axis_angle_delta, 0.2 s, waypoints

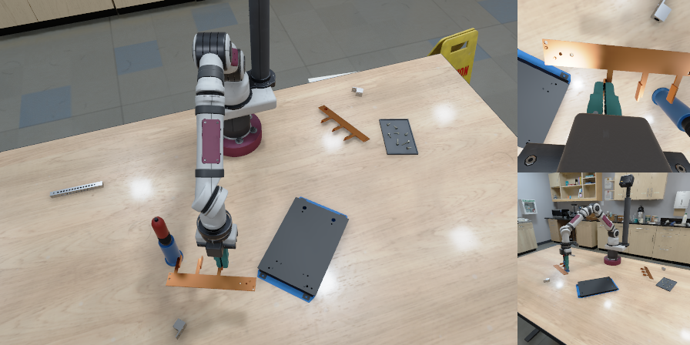R 461 -145 118, 8 -2 -100, -37 -93 -1, 2. Camera 839 -153 972, -57 15 -81, 29 96 -2

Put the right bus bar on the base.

position: 0.0 5.4 -0.6; rotation: -0.02 0.08 1.00 13.1; gripper: 0.0
